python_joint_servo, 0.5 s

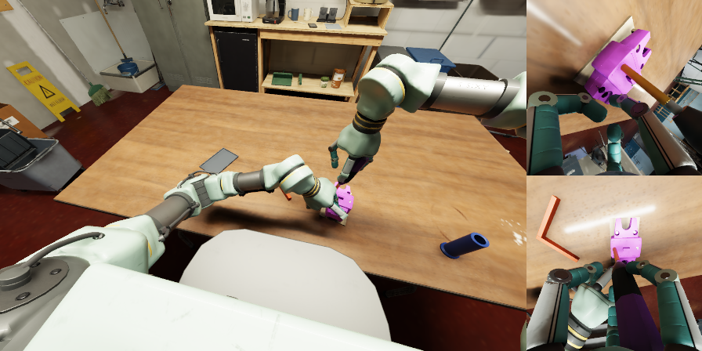R joints 104 33 -99 107 -113 105 -6, 471 -137 184, 1 -2 -100, -70 -72 1, 39, tips 0 -28 147, 24 14 147, -24 13 147. L joints 51 12 -67 115 -160 89 41, 423 -145 74, 23 -64 -73, 88 -18 43, 9, tips 0 0 147, 16 -10 109, -16 -10 109. Torso joints 297. Base. Camera 101 16 566, 61 14 -78, 22 -98 0
right.servo_j([1.822, 0.570, -1.721, 1.870, -1.968, 1.828, -0.098])
right.gripper.move(0.039)
right.move_thumb(0.000, -0.028, 0.147)
right.move_index(0.024, 0.014, 0.147)
right.move_middle(-0.024, 0.013, 0.147)
left.servo_j([0.895, 0.204, -1.166, 2.008, -2.794, 1.548, 0.710])
left.gripper.move(0.009)
left.move_thumb(0.000, 0.000, 0.147)
left.move_index(0.016, -0.010, 0.109)
left.move_middle(-0.016, -0.010, 0.109)
torso.move(0.297)
base.move(0.000, 0.000, 0.000)

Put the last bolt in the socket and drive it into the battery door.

right.servo_j([1.821, 0.571, -1.721, 1.871, -1.968, 1.827, -0.097])
right.gripper.move(0.031)
right.move_thumb(0.000, -0.017, 0.147)
right.move_index(0.023, 0.013, 0.146)
right.move_middle(-0.023, 0.014, 0.147)
left.gripper.move(0.010)
left.move_thumb(0.000, 0.000, 0.146)
left.move_index(0.016, -0.009, 0.109)
left.move_middle(-0.016, -0.009, 0.110)
